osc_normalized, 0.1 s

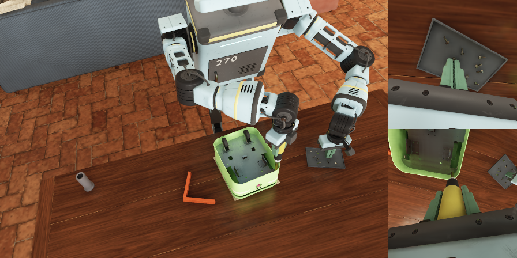R 569 -8 1010, -1 1 -100, -50 87 1, 36. L 519 258 775, 0 0 -100, -14 -99 0, 2. Base. Camera 1095 -323 1862, -64 5 -77, 23 97 -13

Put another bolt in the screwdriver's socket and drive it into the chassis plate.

[-0.007, -0.005, 0.000, 0.000, 0.000, 0.000, 0.53, 0.000, 0.000, 0.000, 0.000, 0.000, 0.000, 0.99, 0.000, 0.000, 0.000]
